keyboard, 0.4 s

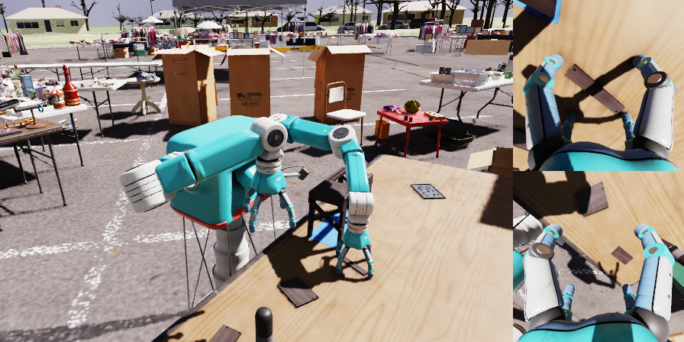R 20 444 786, -1 100 1, -58 0 -81, 124, tips 0 -69 123, 69 0 123, 0 69 123, -69 0 123. L 294 710 940, 0 100 0, 84 0 54, 120, tips 0 67 123, 67 0 123, 0 -66 123, -66 0 123. Base. Camera 722, -1 38 93, 100 2 0

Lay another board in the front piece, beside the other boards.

R> x1 L> f1 x13 thumb 0 -9 0 index -10 0 0 middle 0 9 0 ring 9 0 0
